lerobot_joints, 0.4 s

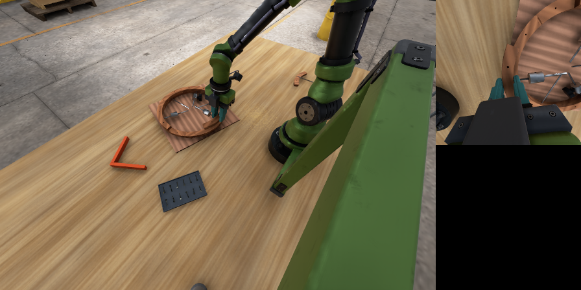R joints 28 12 49 131 -22 46 -78, 285 99 86, 1 5 -100, 100 6 1, 24. Camera 23 444 534, 34 -44 -83, -79 -61 0
{"j1.pos": 28.1, "j2.pos": 11.9, "j3.pos": 48.7, "j4.pos": 130.9, "j5.pos": -22.1, "j6.pos": 46.4, "j7.pos": -78.1, "grip.pos": 26}

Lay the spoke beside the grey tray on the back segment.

{"j1.pos": 29.0, "j2.pos": 13.7, "j3.pos": 47.2, "j4.pos": 131.5, "j5.pos": -23.9, "j6.pos": 43.6, "j7.pos": -79.7, "grip.pos": 0}
